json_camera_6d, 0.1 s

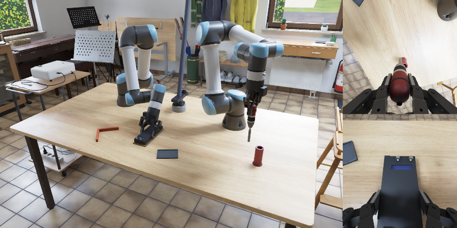R -139 112 1574, -25 96 -10, -89 -19 42, 72. L 372 -22 1222, 3 90 44, 73 -32 61, 34. Camera 819, -2 -90 -44
{"right": {"position": [-0.139, 0.112, 1.574], "rotation": [-0.384, -0.192, -0.903, -0.889, -0.186, 0.418], "gripper": 0.072}, "left": {"position": [0.372, -0.022, 1.222], "rotation": [-0.687, -0.301, 0.661, 0.726, -0.319, 0.610], "gripper": 0.034}}

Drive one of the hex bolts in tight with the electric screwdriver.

{"right": {"position": [-0.139, 0.112, 1.574], "rotation": [-0.385, -0.191, -0.903, -0.889, -0.184, 0.418], "gripper": 0.060}, "left": {"position": [0.319, -0.026, 1.236], "rotation": [-0.642, -0.327, 0.694, 0.766, -0.297, 0.570], "gripper": 0.024}}
